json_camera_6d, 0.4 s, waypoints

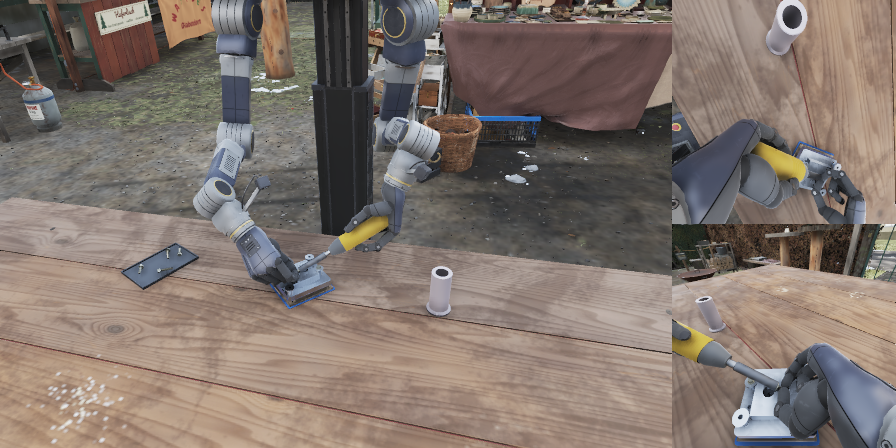R -84 108 1004, 64 55 54, 26 52 -82, 0, tips 18 39 106, 19 55 107, 6 45 63, -10 43 56, -22 42 51. L 41 27 992, -88 48 3, -46 -82 -34, 28, tips 15 -24 124, 23 -67 124, 6 -68 123, -10 -43 56, -21 -42 51. Base. Camera 662, -4 -84 -54
{"right": {"position": [-0.084, 0.108, 1.004], "rotation": [0.729, -0.659, -0.187, 0.255, 0.515, -0.818], "gripper": 0.000, "thumb": [0.018, 0.039, 0.106], "index": [0.019, 0.055, 0.107], "middle": [0.006, 0.045, 0.063], "ring": [-0.010, 0.043, 0.056], "little": [-0.022, 0.042, 0.051]}, "left": {"position": [0.041, 0.027, 0.992], "rotation": [0.138, 0.314, -0.939, -0.460, -0.820, -0.342], "gripper": 0.028, "thumb": [0.015, -0.024, 0.124], "index": [0.023, -0.067, 0.124], "middle": [0.006, -0.068, 0.123], "ring": [-0.010, -0.043, 0.056], "little": [-0.021, -0.042, 0.051]}, "base": [0.000, 0.000, 0.000]}

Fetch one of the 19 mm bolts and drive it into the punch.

{"right": {"position": [-0.084, 0.110, 1.006], "rotation": [0.728, -0.659, -0.187, 0.257, 0.515, -0.818], "gripper": 0.000, "thumb": [0.016, 0.044, 0.104], "index": [0.020, 0.049, 0.103], "middle": [0.006, 0.045, 0.063], "ring": [-0.010, 0.043, 0.056], "little": [-0.021, 0.042, 0.051]}, "left": {"position": [0.038, 0.028, 0.992], "rotation": [0.139, 0.313, -0.939, -0.460, -0.819, -0.341], "gripper": 0.014, "thumb": [0.018, -0.050, 0.116], "index": [0.021, -0.056, 0.121], "middle": [0.006, -0.057, 0.119], "ring": [-0.010, -0.042, 0.056], "little": [-0.021, -0.041, 0.052]}, "base": [0.000, 0.000, 0.000]}
